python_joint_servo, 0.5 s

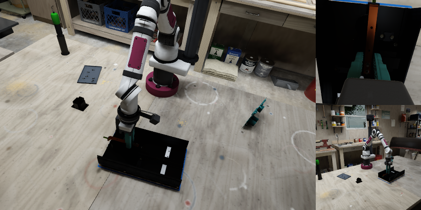R joints -4 39 102 -12 46 76, 410 25 825, 0 0 -100, -99 -11 0, 18. Camera 760 214 1432, -67 -20 -72, -36 93 8
arm.servo_j([-0.062, 0.674, 1.782, -0.213, 0.799, 1.318])
arm.gripper.move(0.018)

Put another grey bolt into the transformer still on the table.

arm.servo_j([-0.047, 0.635, 1.789, -0.223, 0.835, 1.285])
